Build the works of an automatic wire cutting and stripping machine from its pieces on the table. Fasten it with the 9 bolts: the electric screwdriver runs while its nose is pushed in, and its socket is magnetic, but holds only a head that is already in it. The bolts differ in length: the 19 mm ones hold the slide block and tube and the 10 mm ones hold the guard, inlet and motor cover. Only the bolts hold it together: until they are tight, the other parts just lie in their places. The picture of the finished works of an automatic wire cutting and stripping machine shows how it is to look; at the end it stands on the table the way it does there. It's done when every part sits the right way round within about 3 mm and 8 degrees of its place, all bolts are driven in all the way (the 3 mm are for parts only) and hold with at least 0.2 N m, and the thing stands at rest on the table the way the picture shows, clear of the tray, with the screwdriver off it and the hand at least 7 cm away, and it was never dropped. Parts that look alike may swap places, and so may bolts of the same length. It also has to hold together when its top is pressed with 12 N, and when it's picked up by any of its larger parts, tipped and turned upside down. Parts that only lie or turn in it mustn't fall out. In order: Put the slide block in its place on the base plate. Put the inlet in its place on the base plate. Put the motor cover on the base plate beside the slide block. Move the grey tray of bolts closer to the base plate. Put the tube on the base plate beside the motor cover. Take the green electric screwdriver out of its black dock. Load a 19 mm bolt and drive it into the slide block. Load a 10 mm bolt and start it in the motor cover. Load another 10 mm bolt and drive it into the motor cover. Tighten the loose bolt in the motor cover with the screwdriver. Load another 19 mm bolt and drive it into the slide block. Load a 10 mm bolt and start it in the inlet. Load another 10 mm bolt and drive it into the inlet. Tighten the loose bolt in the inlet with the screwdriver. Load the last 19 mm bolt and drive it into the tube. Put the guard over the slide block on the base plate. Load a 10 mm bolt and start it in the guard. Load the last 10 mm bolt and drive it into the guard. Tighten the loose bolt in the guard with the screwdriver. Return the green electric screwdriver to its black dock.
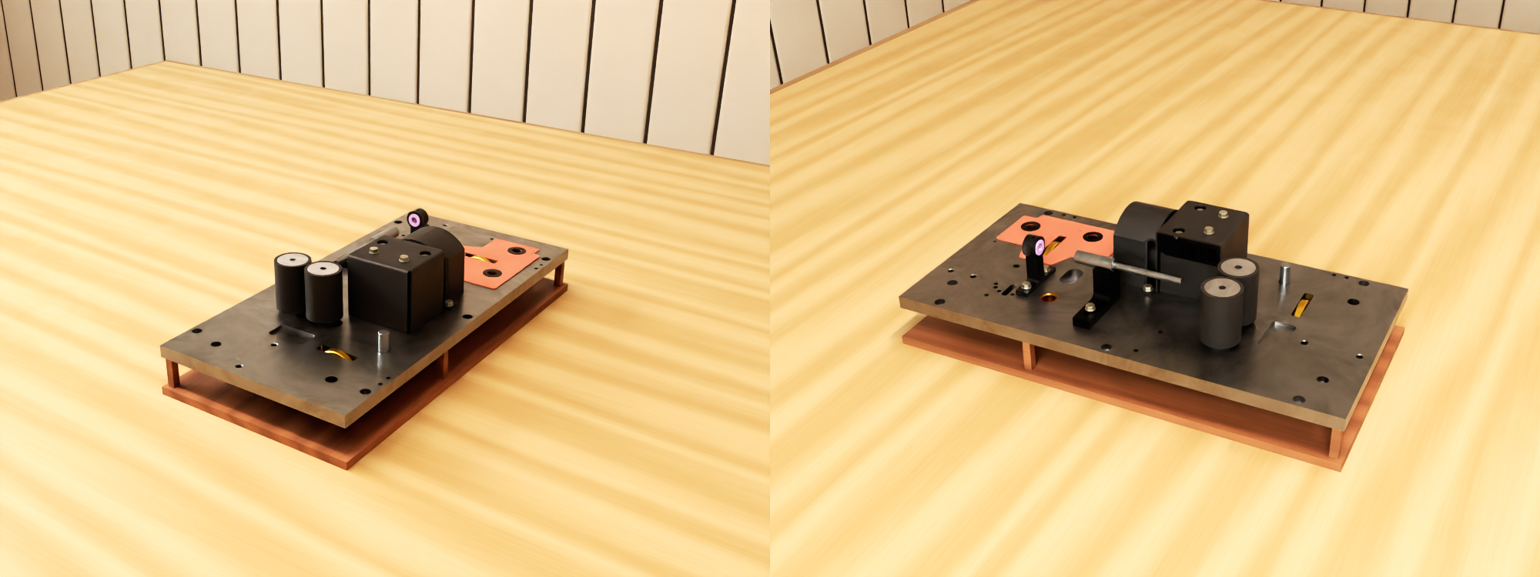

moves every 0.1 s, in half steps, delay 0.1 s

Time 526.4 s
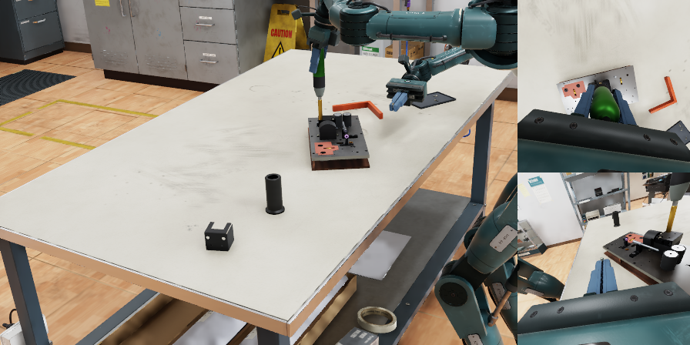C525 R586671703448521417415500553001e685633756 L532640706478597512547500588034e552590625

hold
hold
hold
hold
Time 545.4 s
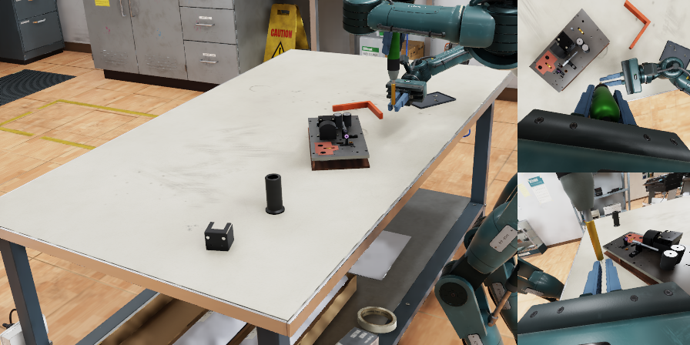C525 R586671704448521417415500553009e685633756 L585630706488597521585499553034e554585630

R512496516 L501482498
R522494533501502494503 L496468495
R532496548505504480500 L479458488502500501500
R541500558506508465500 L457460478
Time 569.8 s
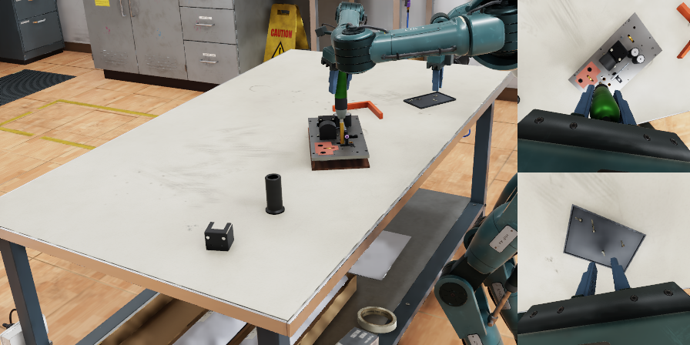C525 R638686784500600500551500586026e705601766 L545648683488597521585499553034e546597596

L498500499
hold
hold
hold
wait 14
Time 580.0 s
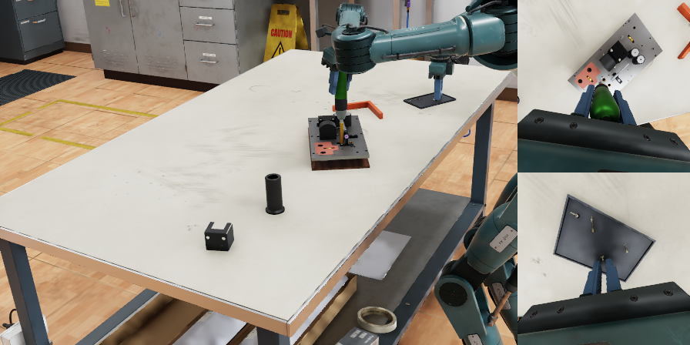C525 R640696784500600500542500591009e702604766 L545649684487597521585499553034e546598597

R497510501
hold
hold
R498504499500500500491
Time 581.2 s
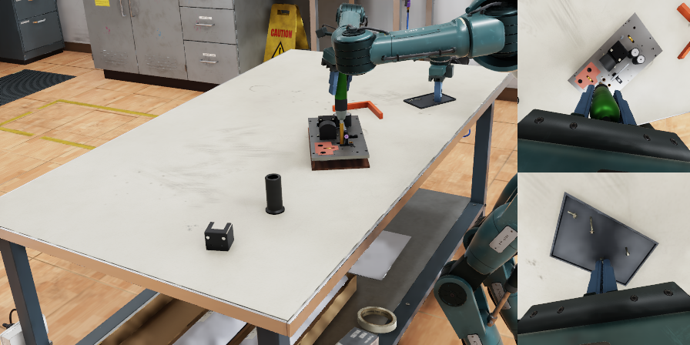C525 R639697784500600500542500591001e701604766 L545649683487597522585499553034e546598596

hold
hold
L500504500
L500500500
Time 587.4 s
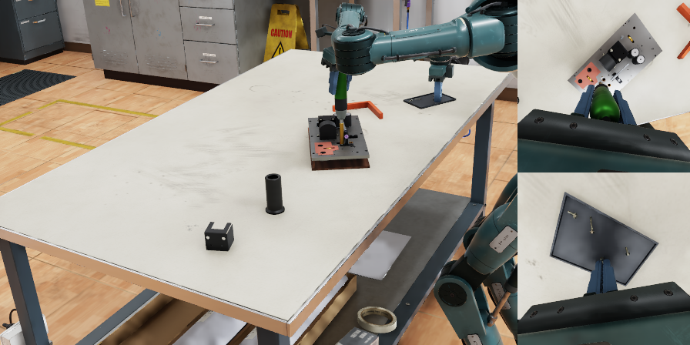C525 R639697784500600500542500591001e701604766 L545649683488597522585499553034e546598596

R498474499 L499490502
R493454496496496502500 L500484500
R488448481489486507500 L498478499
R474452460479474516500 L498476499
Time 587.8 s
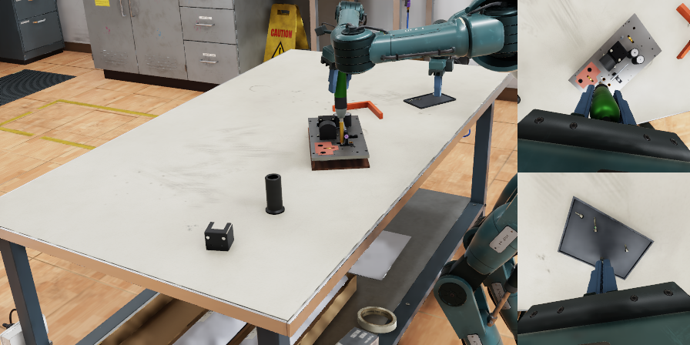C525 R638689782497600496538504592001e704601766 L545647683488597521585499553034e546597596

R455462433470460524500 L495472501
R444468413467450534500 L494468503
R436472403465448542500 L494464503
R435476400467450546500 L496462502
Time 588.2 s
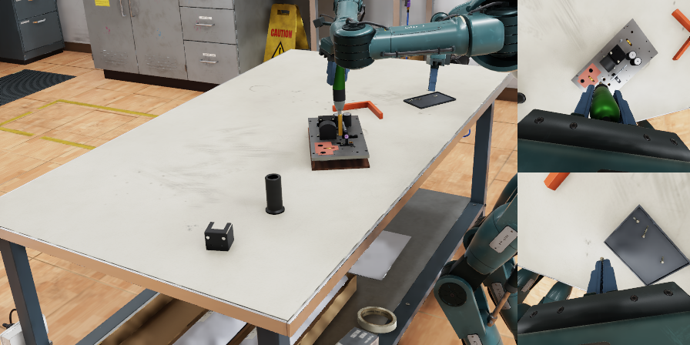C525 R627681765480593470501531595001e705601766 L544640684488597521585499553034e546594597

R434480398470454548500 L501458503500502500500
R437482397474458550500 L505454503500504500500
R436484399476460553500e475526499 L506454501500506500500
R437484404478464554500 L513458505500508500500
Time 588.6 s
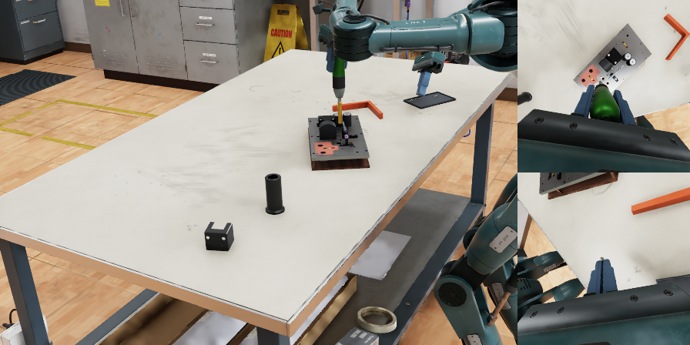C525 R612677743464574443457541580001e701606766 L545631684488597522587499550034e546590598

R439482405480468555500 L526468515500512500500
R441482406482470559500 L538476522499514502500
R440482408484474560500 L542476524500516500500
R441484411485480558500 L550478526500520500500
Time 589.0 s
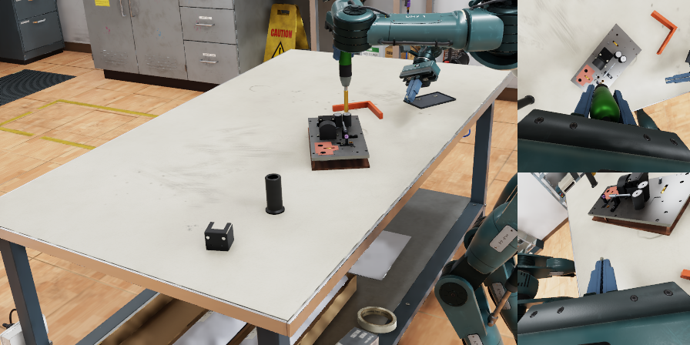C525 R599673722453546425426525562001e694618764 L552625688490597523591499541034e546587603

R439488414488484558500 L566480538500528500500
R446490425490488550500 L583482548498532499500
R458494441493494533500e465546477 L591488550500532500500
R472498461497498517500 L590496549502532501500
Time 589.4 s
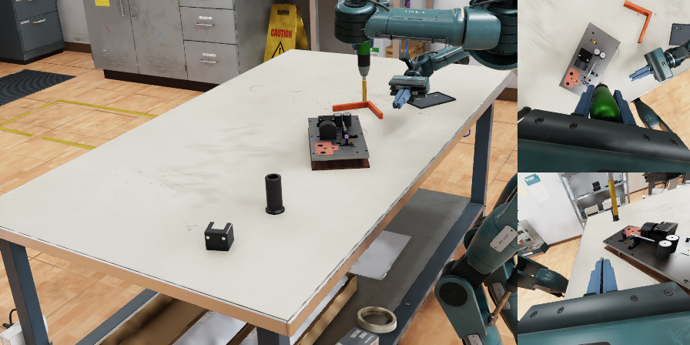C525 R587671706448522417415502553001e686631758 L568622698496597524598500520034e548585615

L586506547501534498500
L573512542501530498500
L554520531503522499500
L532518516502512501500
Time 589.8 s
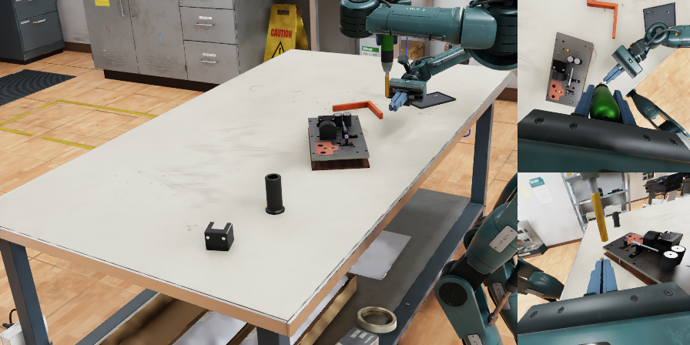C525 R586671704448521417415500553001e684633757 L584625707501597525600499498034e552586626

R499500497 L513510505500506500500
hold
R500500500
hold
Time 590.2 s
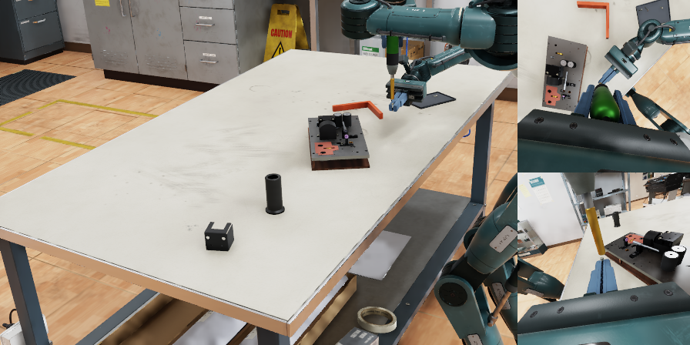C525 R586671703448521417415500553001e684633757 L586627707502597525600499496034e553587627

hold
R500500500
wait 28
L500504496
L501514494
L501514494
L499508497
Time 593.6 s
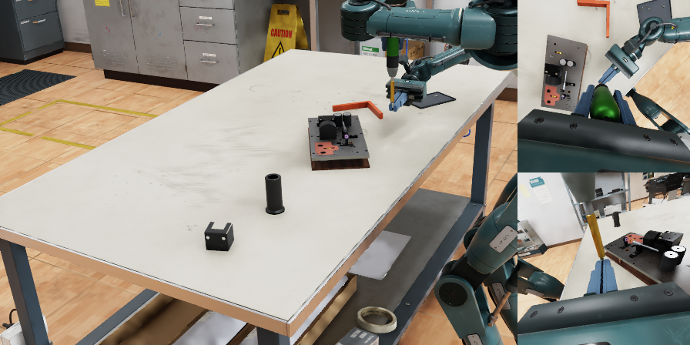C525 R586671703448521417415500553001e684633757 L586629706502597525600499496034e552588626

R500498500 L500502500
L499500502
L498498499
hold
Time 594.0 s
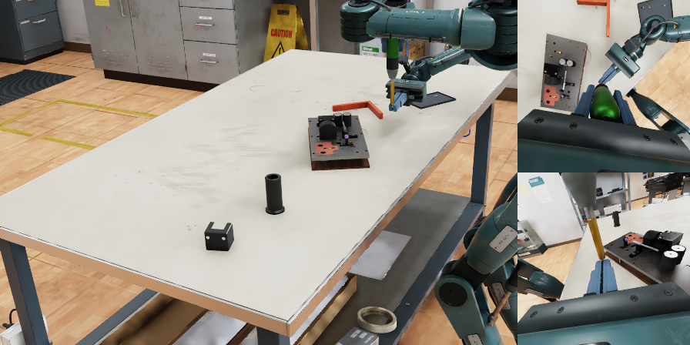C525 R586671703448521417415500553001e684633757 L586629707502597525600499496034e552589626

L500498496
L501500494
L502500497
L505500499
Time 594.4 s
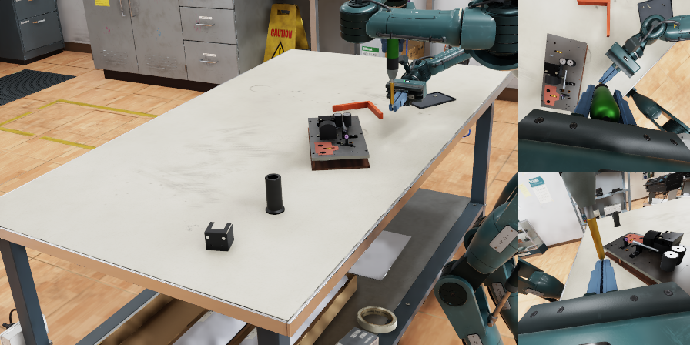C525 R586671703448521417415500553001e684633757 L586629706502597525600499496034e552589625

L506500501
L505502503
L501502503
L498502503500498500500
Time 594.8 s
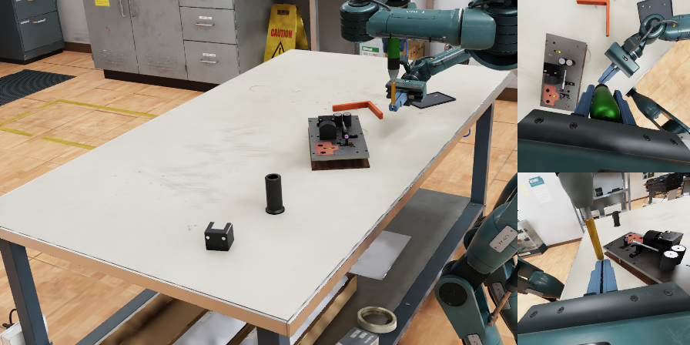C525 R586671703448521417415500553001e684632757 L587630706502597525600499496034e552589626

L497500501500482500500
L497500498500464500500
L495502497502452501500
L494502499500446500500
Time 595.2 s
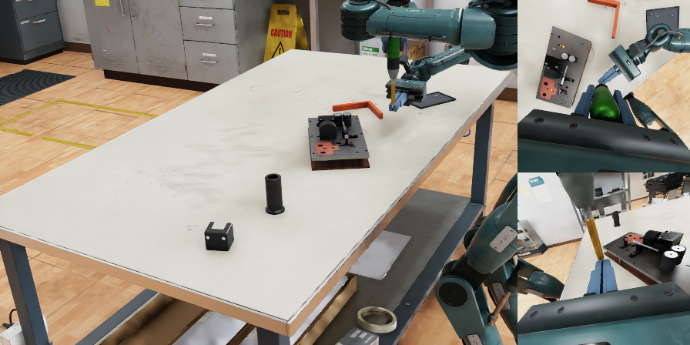C525 R586671703448521417415500553001e684633757 L585630706495597525597499524034e553587627

L496502500500446500500
L497502498500446500500
L497500498500444500500
L495500497500444500500
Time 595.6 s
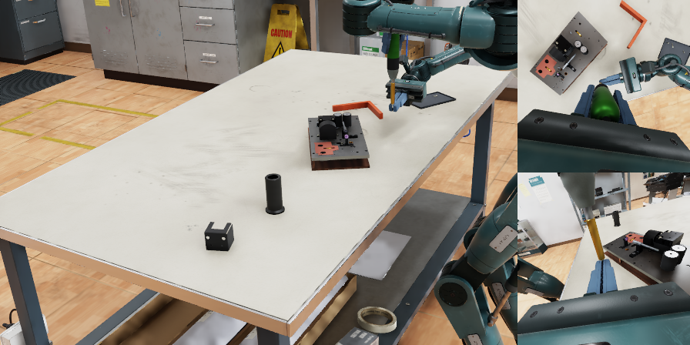C525 R586671703448521417415500553001e684632757 L584630706486597521582499557034e554585630

L498502496500444500500
L499502495500446500500
L500500496500446500500
L499500495500446500500
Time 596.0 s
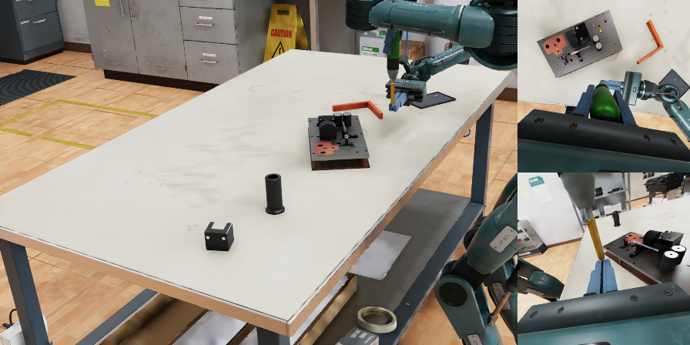C525 R586671703448521417415500553001e684632757 L584630705478597512547500588034e557584634

L499500497500456500500
L499498497500470500500
L500496500500498500500
L501498503500530500500
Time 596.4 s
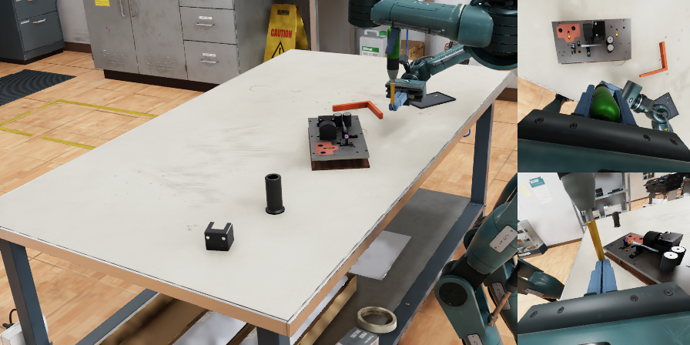C525 R585671703448521417415500553001e684632757 L584630705476597509537500593034e558583636

L502498504500548500500
L502500504501552498500
L503500502501554498500
L503498502500556500500
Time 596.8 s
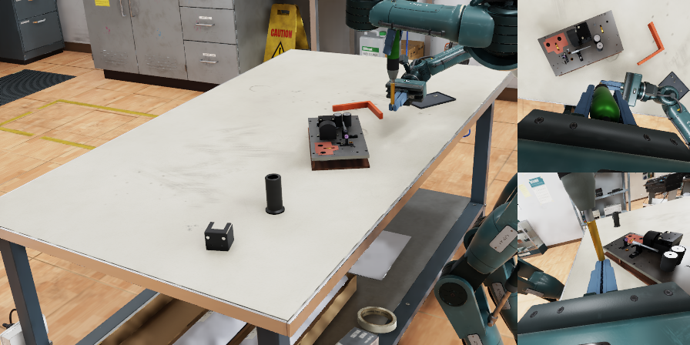C525 R586671703448521417415500553001e684633757 L584630705482597518570499571034e555584632

L503498502498552499500
L503498502498544499500
L502500501500526500500
L503500499500504500500
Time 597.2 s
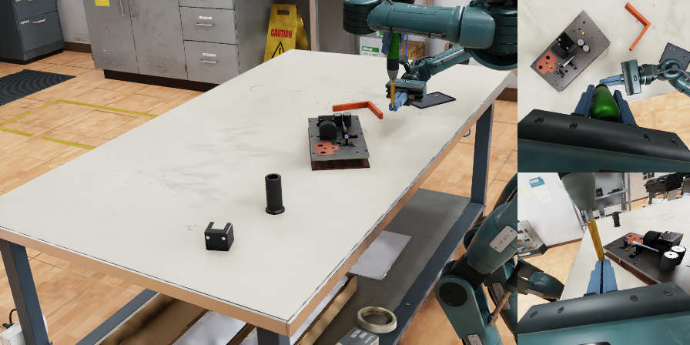C525 R586671703448521417415500553001e684633757 L585630706488597522586499551034e554585629

L501500498
R500500500499500502500
hold
hold
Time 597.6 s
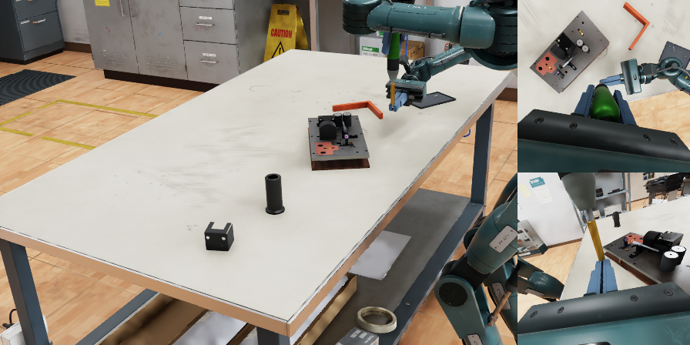C525 R586671703448521417415499553001e684633757 L585630706487597522585499552034e554585629

hold
R500498500
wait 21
R500500500500500500514
R500500500500500500508
hold
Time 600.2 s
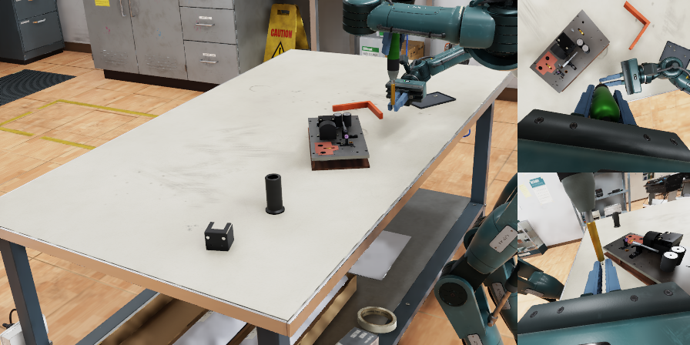C525 R585671703448521417415499553009e684633757 L585630706487597521585499552034e554586629

hold
R502500504 L500494500
R511498518 L500480500
R521496535504500500503 L496466495
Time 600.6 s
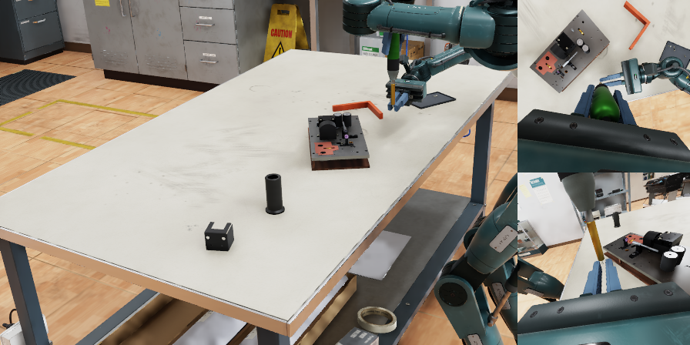C525 R586671705448520417415500553009e685632757 L585629706488597521585499552034e554585629

R529496551517496503500 L479462484
R530498564531492506504 L460464473
R536504578546488508500 L439480461
R542508588554484510500 L433500452
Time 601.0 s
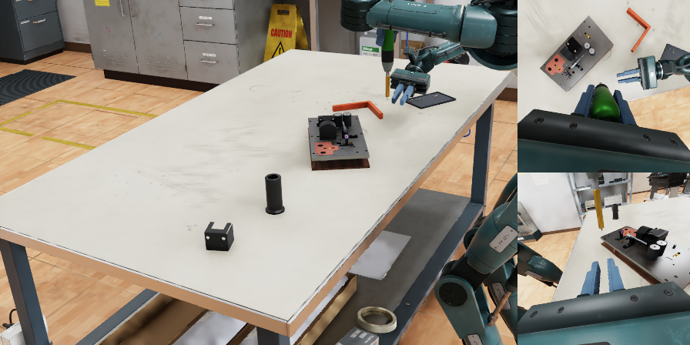C525 R593671719451537421413485547015e691624761 L577622700487597522585499552034e551582622

R544512597559480510500 L434514451
R543514598560476509504 L437522453
R543514598557474505500 L441526455
R542514600556470502500e507462511 L445528455
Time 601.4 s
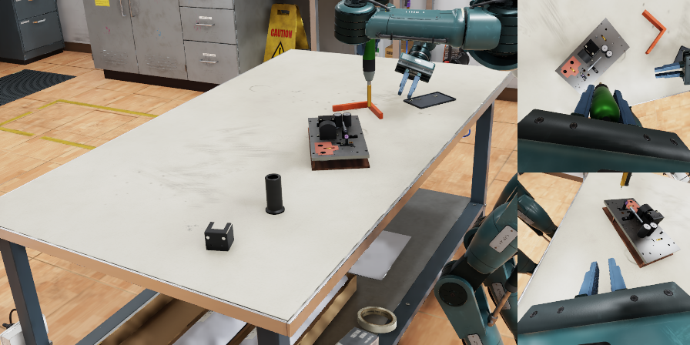C525 R603673740460565436409464520019e696615765 L563627690488597522585499552034e547586607

R540516599556466502500 L453534462
R539516601556464500504 L463544472
R541518602553460496500 L478550485
R539520601552458493500 L491552492
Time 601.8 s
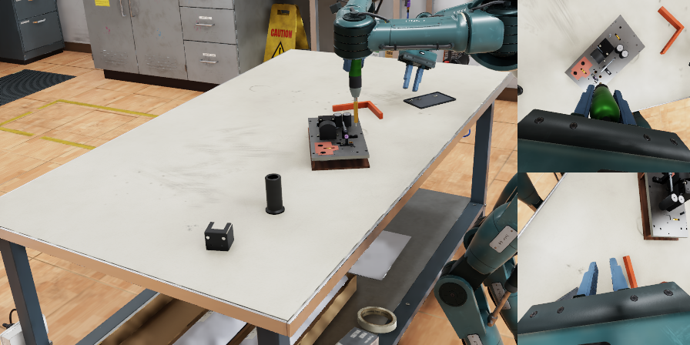C525 R611677762475588459409464478023e696609766 L555637684488597522585499552034e546592598

R539522601552456490500 L497548498
R540522599549454487503 L500538500
R534522589544456484500 L500520500
R526524575537462484500
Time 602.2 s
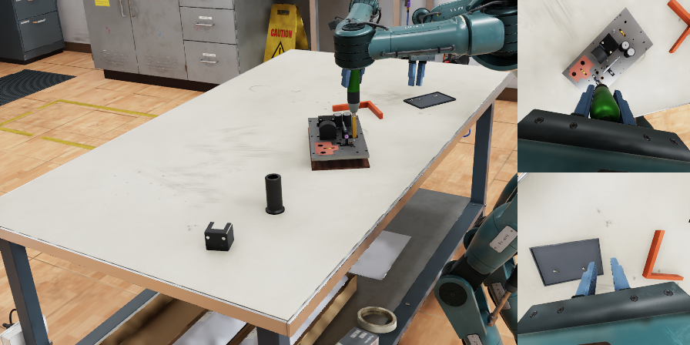C525 R620682784492599488421486440026e693608767 L554645683488597522585499552034e546596598

R517524551526474487500
R510522531515484490500
R504512514507492495500
R501504503
